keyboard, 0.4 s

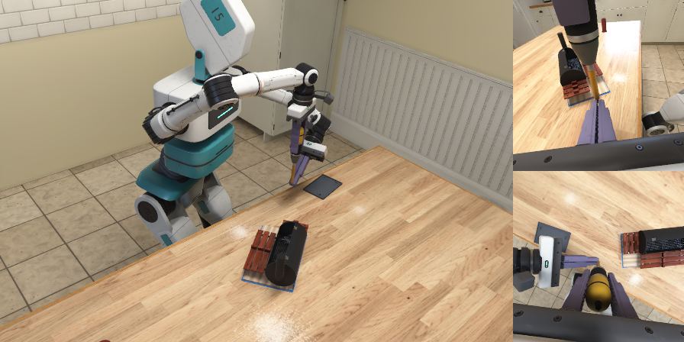R 185 813 1391, 0 100 0, -48 0 -88, 36. L 190 970 1405, -39 56 -73, -88 0 47, 2. Base. Camera 1094, 3 55 83, 100 -6 0

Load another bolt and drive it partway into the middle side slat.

R> a1 f2 s2 x10 L> x2
